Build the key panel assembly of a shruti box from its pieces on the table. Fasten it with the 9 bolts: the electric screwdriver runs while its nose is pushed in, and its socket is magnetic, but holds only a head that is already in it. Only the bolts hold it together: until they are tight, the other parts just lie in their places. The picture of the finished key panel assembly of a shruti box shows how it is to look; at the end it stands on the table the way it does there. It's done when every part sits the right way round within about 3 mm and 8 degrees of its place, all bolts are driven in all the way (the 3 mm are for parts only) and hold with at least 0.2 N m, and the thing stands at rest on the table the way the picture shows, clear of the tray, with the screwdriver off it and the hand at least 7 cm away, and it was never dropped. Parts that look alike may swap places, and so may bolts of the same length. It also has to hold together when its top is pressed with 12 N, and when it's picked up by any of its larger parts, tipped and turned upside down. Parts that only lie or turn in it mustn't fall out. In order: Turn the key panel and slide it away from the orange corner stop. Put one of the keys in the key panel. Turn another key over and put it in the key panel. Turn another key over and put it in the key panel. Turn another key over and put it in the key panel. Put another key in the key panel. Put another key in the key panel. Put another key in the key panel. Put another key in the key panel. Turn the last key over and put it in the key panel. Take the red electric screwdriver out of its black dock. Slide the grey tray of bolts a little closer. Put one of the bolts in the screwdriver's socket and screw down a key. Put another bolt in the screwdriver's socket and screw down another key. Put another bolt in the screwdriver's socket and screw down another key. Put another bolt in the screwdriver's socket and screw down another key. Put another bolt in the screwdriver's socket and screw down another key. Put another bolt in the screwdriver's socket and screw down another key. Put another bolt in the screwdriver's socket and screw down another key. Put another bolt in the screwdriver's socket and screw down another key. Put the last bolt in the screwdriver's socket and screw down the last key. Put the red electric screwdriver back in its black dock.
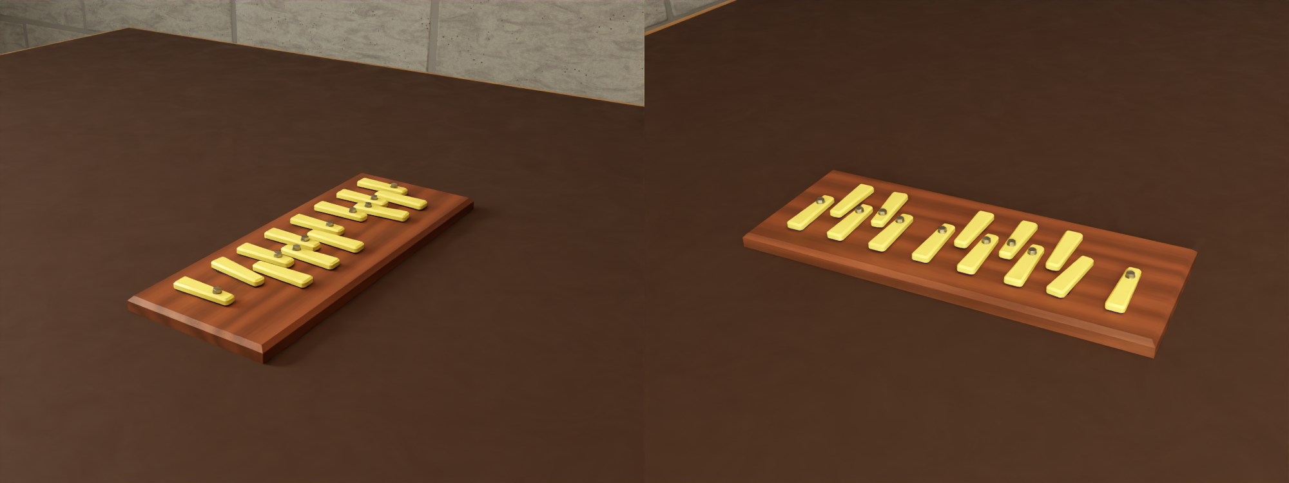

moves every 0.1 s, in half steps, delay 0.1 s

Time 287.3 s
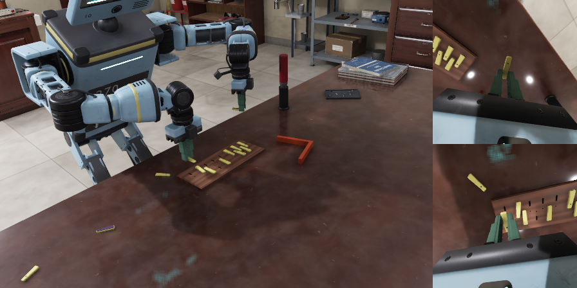C528 R464663530500600500570500572012e391603504 L512658606500600500528500596012e517601683

hold
hold
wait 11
R500502500
R500510500
R499520498
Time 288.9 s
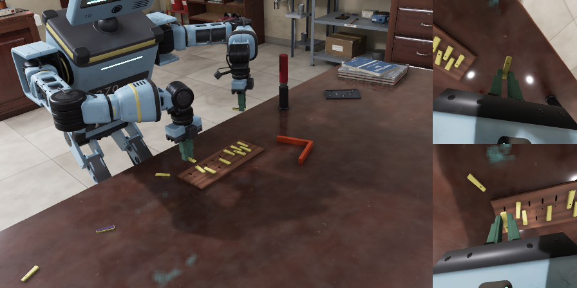C528 R464663530500600500570500572012e392603504 L512658606500600500528500596012e517601683

R499530498
R499536498
R500536500
R500532500
R500520500
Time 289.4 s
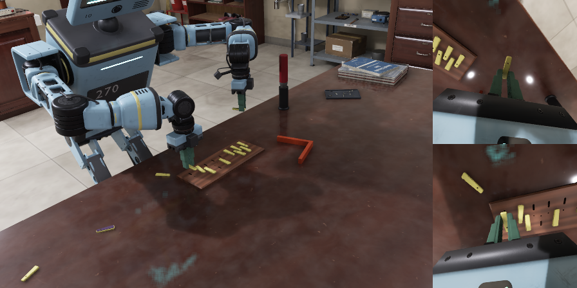C528 R464670530500600500570500572012e392607505 L512658606500600500528500596012e517601683

R500512500
hold
hold
hold
hold
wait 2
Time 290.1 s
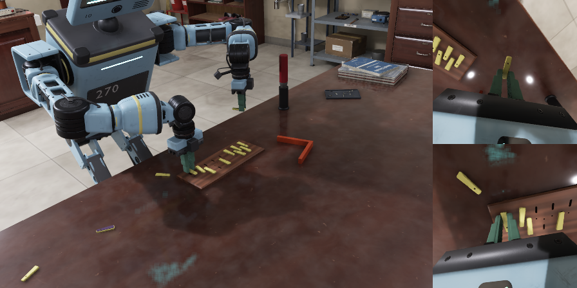C528 R464674530500600500570500572012e392609505 L512658606500600500528500596012e517601683

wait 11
R502502499
R502506499
R502508499
R502508499
R500510500
R501510502
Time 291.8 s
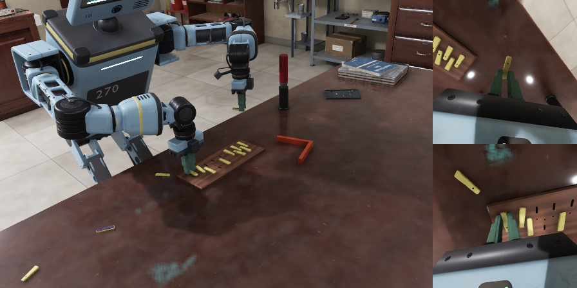C528 R464676530500600500570500572012e392610505 L512658606500600500528500596012e517601683

R500508500
hold
hold
R500504500
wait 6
R500504500500500500514
R500504500500500500507
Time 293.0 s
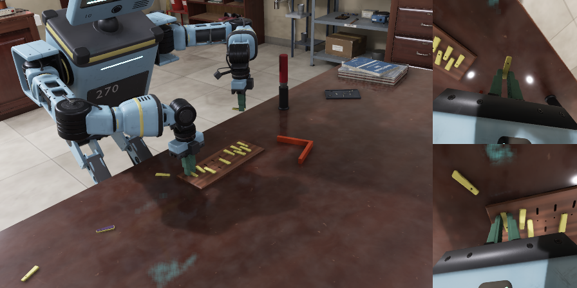C528 R464677530500600500570500572012e392610506 L512658606500600500528500596012e517601683

hold
hold
R498498501
R498490501
R499480498500500500504
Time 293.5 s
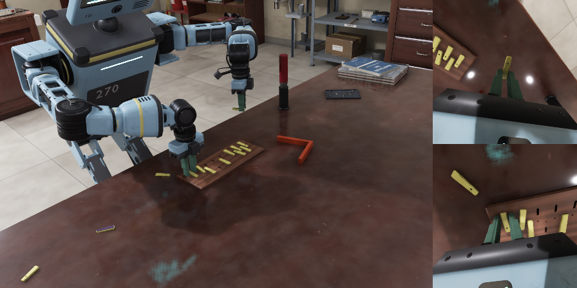C528 R464677530500600500570500572019e392611506 L512658606500600500528500596012e517601683

R499472498
R499468498500500500503
R500472500
R500482500
R500492500
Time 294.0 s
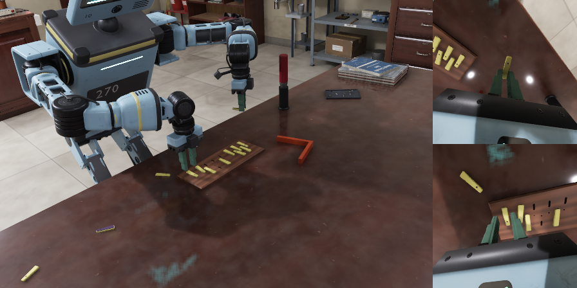C528 R464670530500600500570500572026e391607505 L512658606500600500528500596012e517601683

hold
hold
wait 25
R497500497
R494500493500502500500
R485500483500506500500
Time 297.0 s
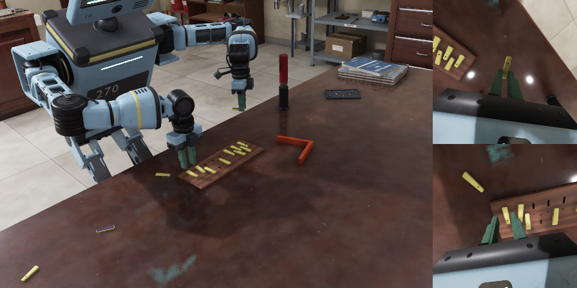C528 R464669529500600500570500571026e391607504 L512658606500600500528500596012e517601683

R471498471500512500500
R457498456500518500500
R444500441500522500500
R434500429500524500500
R431500424500526500500e422492468
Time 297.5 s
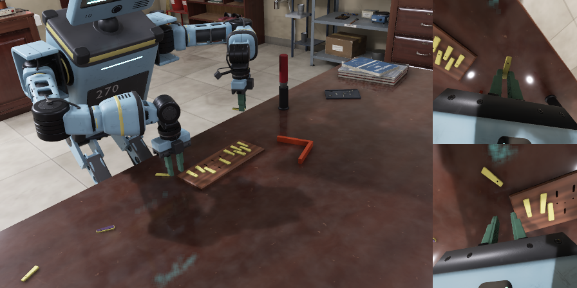C528 R453669518500600500580500560026e381606498 L512658606500600500528500596012e517601683

R428500421501526502500
R428500422501526502500
R427502425500528500500
R428502427500528500500
R428500427500526500500
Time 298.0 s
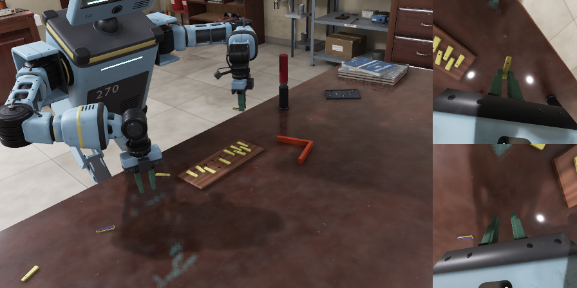C528 R433669497500600500593500538026e359605491 L512658606500600500528500596012e517602683

R430498428500526500500e432490496
R429498426501526502500
R429498424501526502500
R427502425500526500500
R429500424498526501500
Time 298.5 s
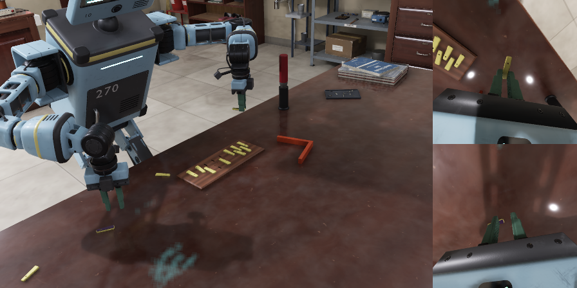C528 R413669477500600501599500514026e340604491 L512658606500600500528500596012e517601683

R429500426498526501500
R428498427500526500500
R425498425500528500500
R427500425500528500500e473492506
R428504422500526500500
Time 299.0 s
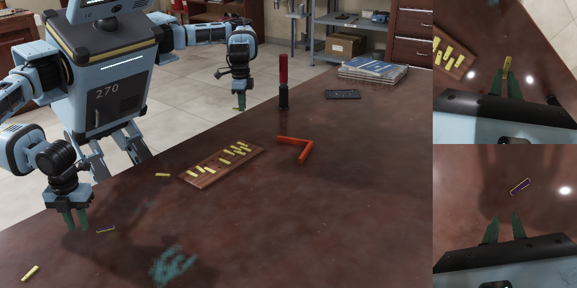C528 R393669456500600501599500488026e327604492 L512658606500600500528500596012e517601683

R429504424498526501500
R433504432498524501500
R441500438500522500500
R451500449500518500500
R466500466498512501500
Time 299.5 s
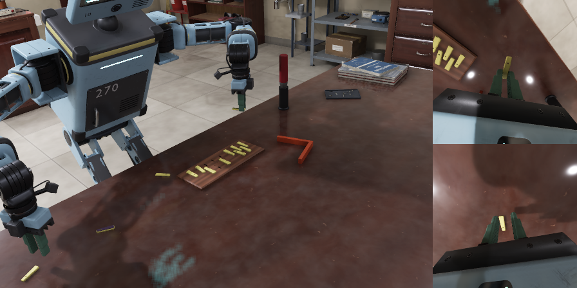C528 R375669437500600501594500466026e324603493 L512658606500600500528500596012e517601683

R480498481499508502500
R493498491
R499500498
hold
hold
hold
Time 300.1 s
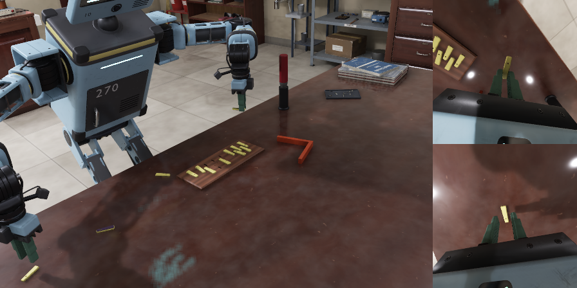C528 R371669434499600500592501461026e324604493 L512658606500600500528500596012e517601683

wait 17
R500502500
R500510500
R501520502
R499532502499502498500
R499536502
R498534501
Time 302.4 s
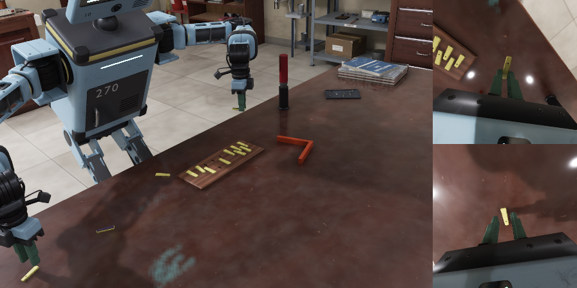C528 R371674434500600500592500461026e324605493 L512658606500600500528500596012e517601683

R502526499
R502518499
R500508500
hold
hold
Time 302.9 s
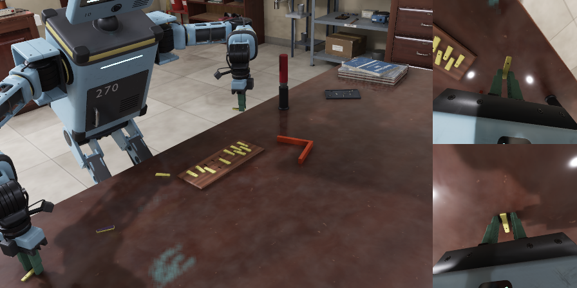C528 R371680434500600500592500460026e325608493 L512658606500600500528500596012e517601683

R500500500500500500474
hold
hold
hold
hold
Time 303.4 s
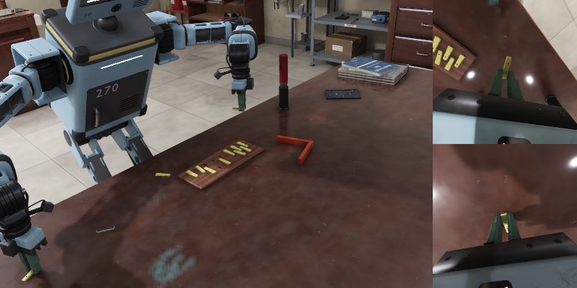C528 R371680434500600500592500460012e325608493 L512658606500600500528500596012e517601683

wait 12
L499500496
L497502488500502500500
L491506474500506500500
L485508452500510500500
L480510435500514500500
L475514420500516500500
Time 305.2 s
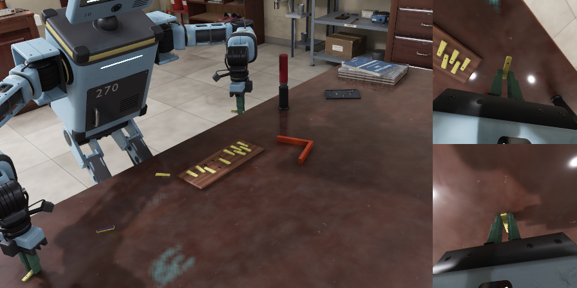C528 R371680434500600500592500460012e325608493 L510659600499600500532500595012e518602676

L473518410500518500500
L470516409499518498500
L470514409498518499500
L472514406498520501500
L471516404498520501500
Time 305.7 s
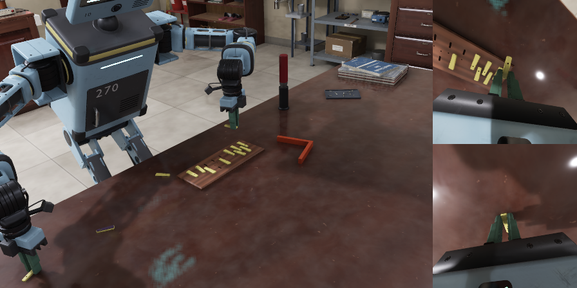C528 R371680434500600500592500460012e325607493 L503663579500600501546500589012e519606651

L468516407500518500500
L466516408500518500500
L468516409498518499500e467502412
Re501494498 L470516415498518499500
L473516425500516500500
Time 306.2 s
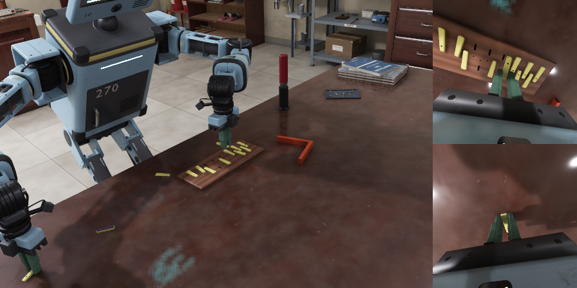C528 R371680434500600500592500460012e325608493 L494668550499600500562500578012e511608625

L480516437498512501500
L487524462499508498500
R500498500 L495522481499506498500
L498516492
L499510498
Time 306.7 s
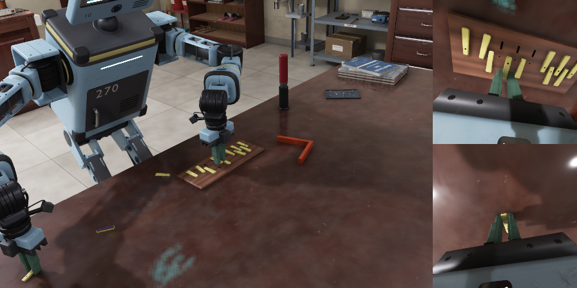C528 R371680434500600500592500460012e325607493 L489672536500600500570500572012e503610611

hold
hold
L500500500
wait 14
L502502499
L502504499
L500506500
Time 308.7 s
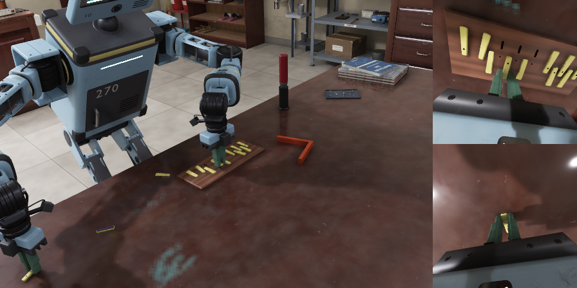C528 R371680434500600500592500460012e325607493 L489675536500600500570500571012e502611611

L500508500
L502510499
L501510498
L499508498
L498506501
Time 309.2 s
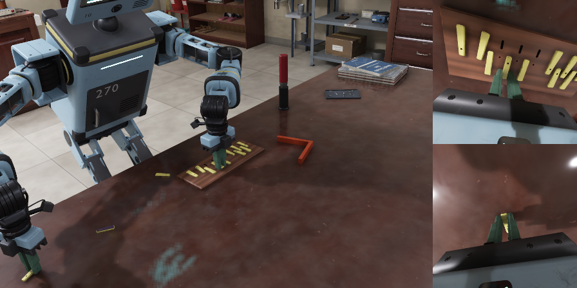C528 R371680434500600500592500460012e325607493 L489677535500600500570500571012e502612611

hold
hold
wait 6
L500500500500500500515
L500500500500500500506
hold
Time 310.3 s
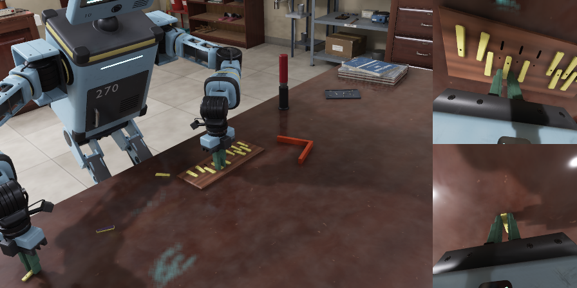C528 R371680434500600500592500460012e325607493 L489677536500600500570500571014e502612611

hold
hold
L500496500
L500488500500500500505
L502478501
L502470501500500500507
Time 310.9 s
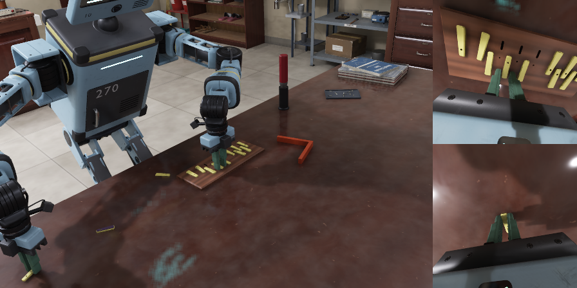C528 R371680434500600500592500460012e325607493 L489676536500600500570500571019e502612611

L502470501
L500476500
L500486500
hold
hold
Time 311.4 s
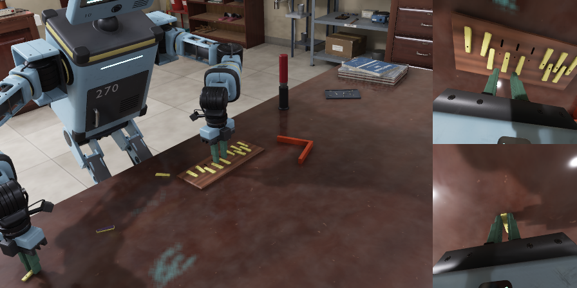C528 R371680434500600500592500460012e325607493 L489670536500600500570500571026e503608612

hold
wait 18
R500496500
R500490500 L499498504500498500500
R501480502 L501496512500496500500
R503468503 L508494523500496500500
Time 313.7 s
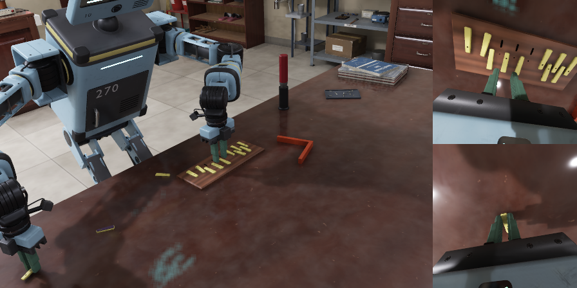C528 R371678434500600500592500460012e325606493 L489669537500600500570500572026e503608612

R510460512501496502500 L512494534500494500500
R524462525501492502500 L515492546501490502500
R538470539500486500500 L517490551501488502500
R553482556502480499500 L517490553500490500500
R563490568502476499500 L517490553500490500500
